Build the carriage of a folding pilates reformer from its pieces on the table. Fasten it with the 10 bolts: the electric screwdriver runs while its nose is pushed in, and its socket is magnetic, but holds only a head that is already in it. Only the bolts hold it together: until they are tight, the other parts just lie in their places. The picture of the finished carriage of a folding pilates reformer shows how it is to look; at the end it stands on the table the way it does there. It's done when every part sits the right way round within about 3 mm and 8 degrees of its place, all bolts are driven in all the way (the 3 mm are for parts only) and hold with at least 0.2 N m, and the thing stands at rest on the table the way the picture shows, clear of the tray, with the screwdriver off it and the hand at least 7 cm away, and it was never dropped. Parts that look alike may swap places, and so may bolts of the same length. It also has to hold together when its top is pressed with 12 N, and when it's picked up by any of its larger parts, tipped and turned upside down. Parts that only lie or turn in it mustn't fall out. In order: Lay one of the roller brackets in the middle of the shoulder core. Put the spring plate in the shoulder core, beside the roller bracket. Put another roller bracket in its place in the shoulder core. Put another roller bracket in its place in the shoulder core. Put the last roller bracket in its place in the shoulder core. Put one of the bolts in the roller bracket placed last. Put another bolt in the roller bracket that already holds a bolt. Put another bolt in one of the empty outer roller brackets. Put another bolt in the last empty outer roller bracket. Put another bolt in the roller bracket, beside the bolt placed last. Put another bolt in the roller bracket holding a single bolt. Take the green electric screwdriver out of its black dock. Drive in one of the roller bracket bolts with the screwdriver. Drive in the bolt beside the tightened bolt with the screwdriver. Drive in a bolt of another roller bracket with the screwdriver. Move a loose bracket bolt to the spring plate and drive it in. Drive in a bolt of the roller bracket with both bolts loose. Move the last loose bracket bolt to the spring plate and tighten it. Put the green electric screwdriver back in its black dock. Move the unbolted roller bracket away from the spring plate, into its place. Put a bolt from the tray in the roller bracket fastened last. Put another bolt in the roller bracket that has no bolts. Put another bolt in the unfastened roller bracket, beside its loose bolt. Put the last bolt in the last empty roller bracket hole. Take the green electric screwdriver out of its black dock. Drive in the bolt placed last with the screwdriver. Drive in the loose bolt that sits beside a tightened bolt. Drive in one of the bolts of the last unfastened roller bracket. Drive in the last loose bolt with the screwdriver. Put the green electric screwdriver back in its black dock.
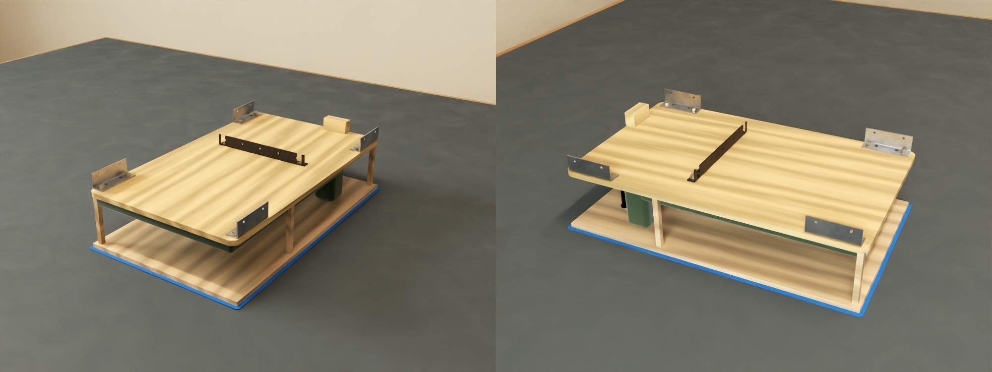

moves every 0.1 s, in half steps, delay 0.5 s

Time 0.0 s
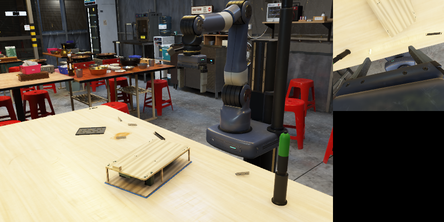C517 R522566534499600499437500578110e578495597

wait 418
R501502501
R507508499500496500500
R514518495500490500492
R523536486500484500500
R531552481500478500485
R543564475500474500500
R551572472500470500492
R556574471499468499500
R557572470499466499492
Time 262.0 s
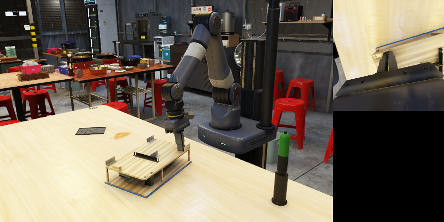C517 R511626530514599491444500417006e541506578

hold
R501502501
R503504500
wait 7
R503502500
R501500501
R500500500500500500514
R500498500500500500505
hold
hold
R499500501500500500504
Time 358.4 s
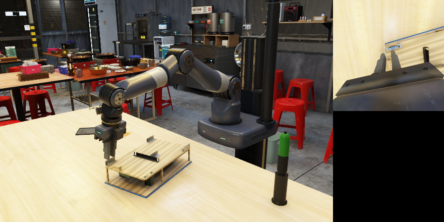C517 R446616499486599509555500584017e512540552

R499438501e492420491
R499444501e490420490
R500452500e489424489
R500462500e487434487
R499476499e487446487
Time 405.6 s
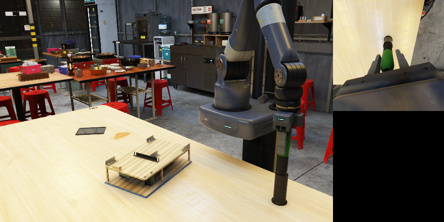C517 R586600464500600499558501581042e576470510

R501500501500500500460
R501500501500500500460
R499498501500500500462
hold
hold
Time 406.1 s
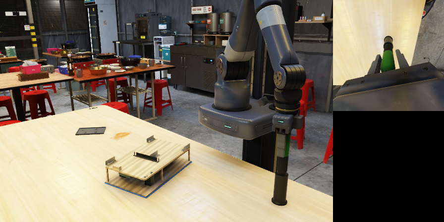C517 R586601463500600499558501581042e576471508

hold
hold
hold
hold
hold
hold
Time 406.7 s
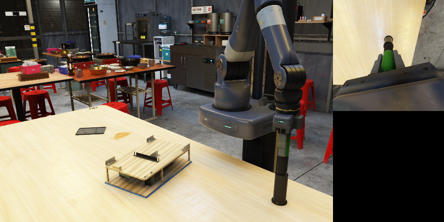C517 R586601463500600499558501581031e576471508

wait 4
R500492503
R500484503
R501468501500500500500
R500454500
R501442501
R501436501
R500434500
R497436500
R496444501
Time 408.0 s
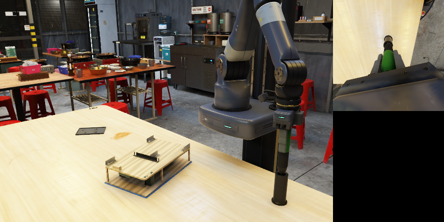C517 R586595463500600499558501581031e575468513

R496452501
R496464501
R499476501
R500486500
R499494501
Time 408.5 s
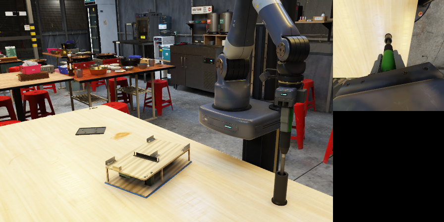C517 R586579463500600499558501581031e572462524

hold
hold
hold
hold
hold
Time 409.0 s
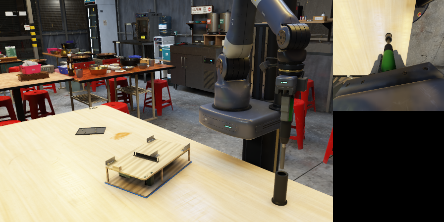C517 R586573463500600499558501581031e572461528

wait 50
R500494503
R500490503
R499484501
R497480500
R487478504
R474478511
R453482518
R435490524
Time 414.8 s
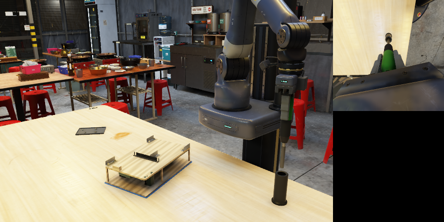C517 R586572463500600499558501581031e572461528

R420498527
R413506528
R409506530
R410504528501498501500
R409504527
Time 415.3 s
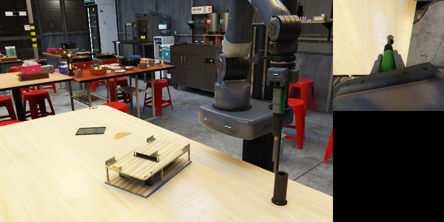C517 R576568466500600499558501581031e568459535

R408506525
R406506527
R403504527499498501500
R402502525
R398502524
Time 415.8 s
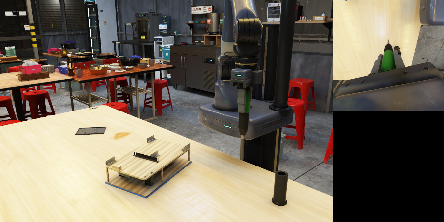C517 R552570474500600499558501582031e562458539

R399504525
R405504528
R406504530
R406506527501498501500
R403510527
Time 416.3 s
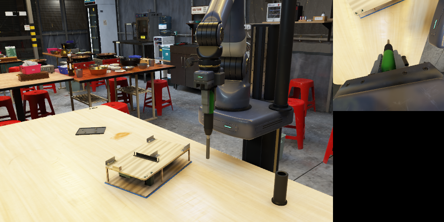C517 R525571481499600499557501582031e555458539

R402512525
R399510528
R399506528
R402506531
R412506533
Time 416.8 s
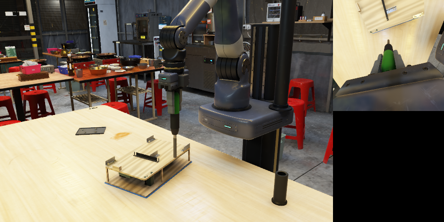C517 R502573487499600500556501583031e547460537

R410504531501498501500
R408504525
R415508521
R428512520499500501500
R447514515
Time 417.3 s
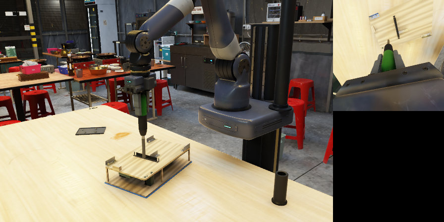C517 R475576496499600500556501583031e532466534

R466512508
R484508504
R496504504
R501502501
R501500501
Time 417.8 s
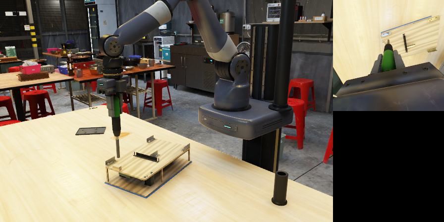C517 R452579502499600500555501583031e517474533

hold
hold
hold
hold
hold
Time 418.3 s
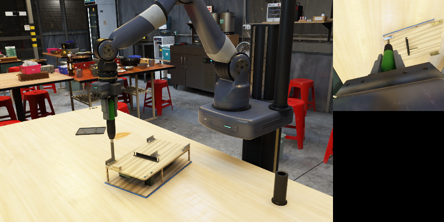C517 R449582503498600500555501583031e513476533

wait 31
R500498506
R500498511
R500498511499500499500
R498498510
R498498507
R501498504
hold
hold
hold
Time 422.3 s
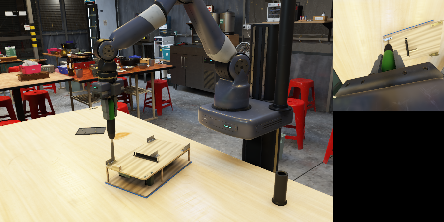C517 R448582504499600500555501583031e513477534

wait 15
R504500499
R509504497
R513506499
R513508499
R510508499
R506506500
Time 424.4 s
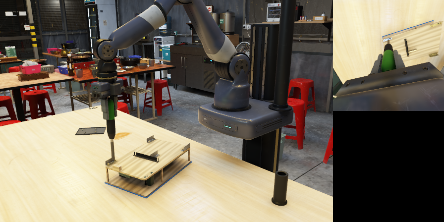C517 R448582505499600500555501583031e512476534

R501504501
R503504503
hold
hold
R501500501
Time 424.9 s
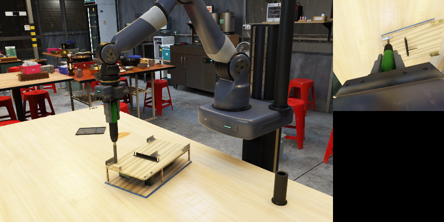C517 R451585504499600500555501583031e513477533

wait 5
R501494501
R501488501
R499482496504500499500
R494482491511500497500
R490490484516500496500
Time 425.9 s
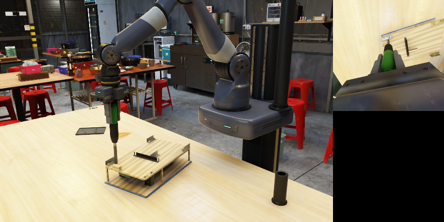C517 R451586504499600499555501583031e513477533

R489496480520500495500
R490500479520500495500
R492500480520500495500
R492500486518500496500
R494500491511500497500
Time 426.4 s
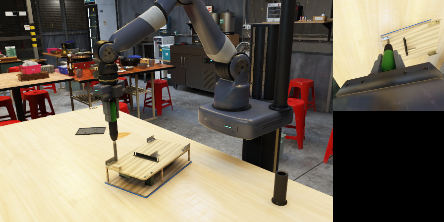C517 R450583502501600507555494583031e512479530

R496500499504500499500
R499500501503500500500
hold
hold
hold
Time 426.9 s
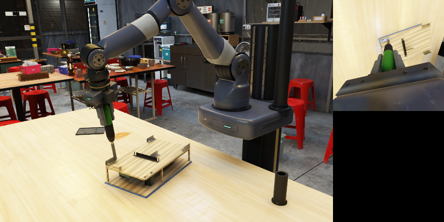C517 R447584497506597524555477580031e507487522

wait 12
R500500503
R499502504
R499502504
hold
hold
